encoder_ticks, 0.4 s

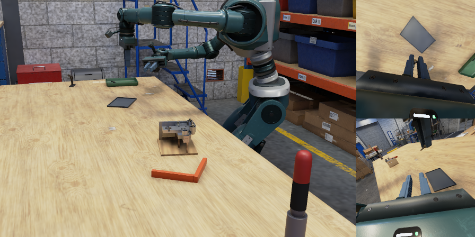R joints 40 32 -55 89 125 -43 107, 481 15 900, 8 98 -16, 99 -10 -10, 20. L joints 95 25 -97 75 -85 87 79, 548 126 943, 0 0 -100, 49 -87 0, 11. Torso joints 367. Base. Camera 16 1840 1267, 16 -94 -31, -98 -18 1
2501,2418,1423,3058,3467,1555,3270,20,3129,2332,949,2901,1086,3037,2950,11,367,0,0,2048

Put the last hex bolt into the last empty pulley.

2502,2417,1422,3059,3466,1556,3271,20,3129,2334,950,2903,1086,3037,2950,8,367,-29,55,2072
